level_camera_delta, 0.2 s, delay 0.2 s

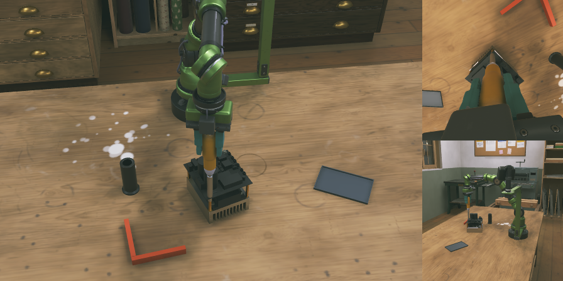R -2 810 895, 0 100 0, -99 0 13, 34. Camera 1070, 0 66 75, 100 0 0

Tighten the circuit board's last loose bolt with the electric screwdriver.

R500507500500500500466
